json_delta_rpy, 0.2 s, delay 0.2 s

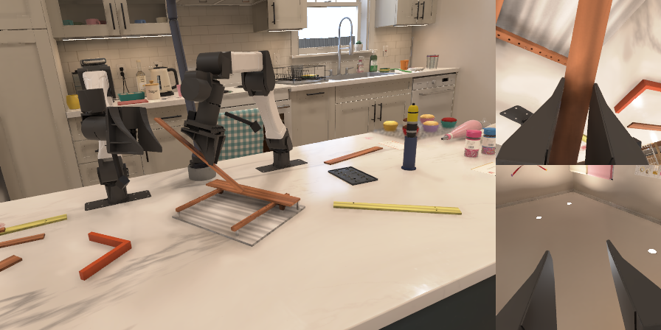R 419 -226 232, 82 57 3, -56 81 -17, 51. L 328 -54 155, -4 -31 -95, 76 -63 17, 26. Camera 1168 -317 412, -88 38 -30, 41 91 -7

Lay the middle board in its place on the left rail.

{"right": {"position": {"x": 3.0, "y": -12.5, "z": 1.1}, "rotation": {"roll": -0.3, "pitch": 0.3, "yaw": -1.9}, "grip": 0.67}, "left": {"position": {"x": 11.0, "y": 21.7, "z": -22.7}, "rotation": {"roll": 10.2, "pitch": -4.1, "yaw": -5.0}, "grip": 0.21}}
